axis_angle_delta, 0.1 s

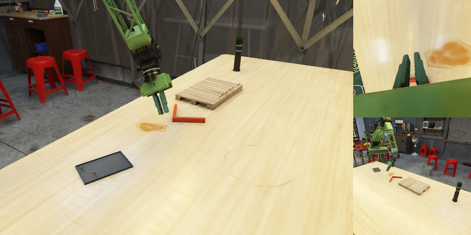R 901 17 73, 2 -58 -81, -66 60 -45, 12. Base. Camera 527 -768 506, 42 78 -45, 88 -47 0

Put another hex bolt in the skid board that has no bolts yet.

position: -5.1 -1.7 0.2; rotation: -0.60 0.55 0.59 10.2
base: 0.0 0.0 0.0
